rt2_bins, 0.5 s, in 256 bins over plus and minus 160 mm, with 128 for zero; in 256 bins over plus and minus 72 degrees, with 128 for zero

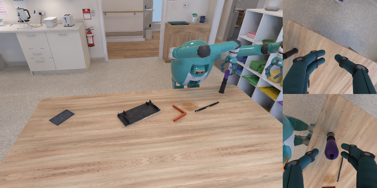R 301 173 961, 0 -1 -100, 87 49 -1, 58, tips 0 -38 146, 12 37 147, -12 37 147. L 522 379 1023, 0 0 -100, 91 41 0, 24, tips 0 21 145, 12 -20 147, -12 -20 147. Base. Camera 1488 -718 1586, -83 11 -55, 13 99 0

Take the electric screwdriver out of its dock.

0 127 129 100 129 129 128 137 128 128 128 128 128 128 128 128 128 128 128 128 128 128 128 206 128 128 128 128 128 128 128 128 128 128 128 128
